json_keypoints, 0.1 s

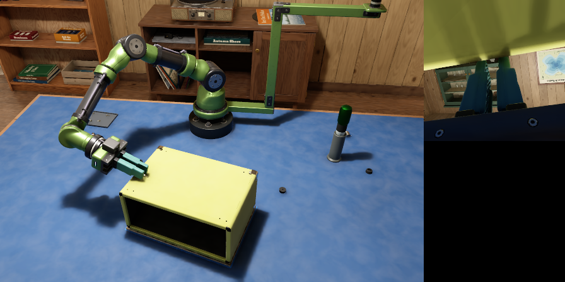R 457 -123 167, 23 93 -30, -97 24 0, 12. Camera 1140 166 814, -78 -11 -61, -13 99 -1
{"arm": {"points": [429.4, -234.6, 202.5, 472.7, -127.3, 166.9, 441.2, -119.5, 166.8]}}

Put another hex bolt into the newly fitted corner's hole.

{"arm": {"points": [427.5, -240.1, 180.3, 471.7, -128.8, 162.2, 440.2, -121.0, 162.1]}}
